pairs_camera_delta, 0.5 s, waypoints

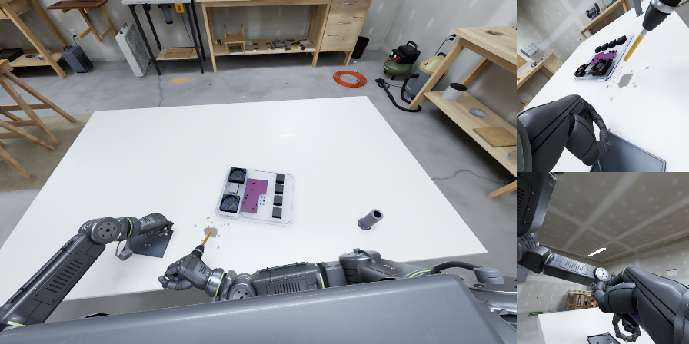R -236 268 467, -92 31 25, -37 -90 -23, 0, tips 31 55 85, 17 31 58, 5 29 60, -7 24 57, -18 25 59. L -326 215 649, 4 65 76, -67 59 -46, 0, tips 15 -34 90, 16 -45 91, 5 -37 55, -8 -35 49, -18 -34 44. Base. Head -6 54. Camera 1452, 0 -59 -81

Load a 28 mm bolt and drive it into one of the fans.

R: position x=+11 y=+72 z=+13 rotation rx=+14.3 ry=-1.7 rz=-19.7 thumb thumb_x=-3 thumb_y=+3 thumb_z=-2 index index_x=-1 index_y=+6 index_z=-11 middle middle_x=+0 middle_y=+9 middle_z=-16 ring ring_x=-1 ring_y=+11 ring_z=-16 little little_x=+0 little_y=+9 little_z=-22 | L: position x=+63 y=-2 z=+17 rotation rx=-10.9 ry=+19.5 rz=+12.0 thumb thumb_x=+0 thumb_y=-3 thumb_z=-1 index index_x=+0 index_y=+3 index_z=-1 middle middle_x=+0 middle_y=+0 middle_z=+0 ring ring_x=+0 ring_y=+0 ring_z=+0 little little_x=+0 little_y=+0 little_z=+0 | base forward=+0 left=+0 turn_left=+0.0 | head pan=+0.0 tilt=+0.1
